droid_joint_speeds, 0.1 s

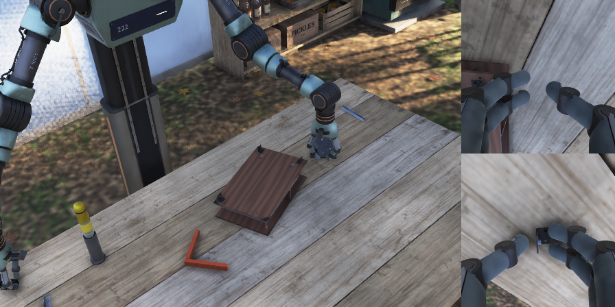R joints 1 43 31 61 -52 -5, 244 -653 781, 0 1 -100, 73 -69 0, 20, tips 0 -19 145, 12 18 147, -12 18 147. L joints 31 10 47 9 -79 -164, 560 337 873, 0 0 -100, 92 39 0, 16, tips 0 17 145, 12 -16 147, -12 -16 146. Torso joints 906. Base. Camera 1482 -697 2012, -63 45 -63, 63 77 -8

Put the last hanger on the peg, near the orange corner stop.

[0.00, 0.00, 0.00, 0.00, 0.00, 0.00, 0.90, 0.000, 0.053, -0.001, 0.000, -0.049, -0.001, 0.000, -0.049, -0.001, 0.00, 0.00, 0.00, 0.00, 0.00, 0.00, 0.87, 0.000, 0.000, 0.000, 0.000, 0.000, 0.000, 0.000, 0.000, 0.000, 0.000, 0.000, 0.000, 0.00]
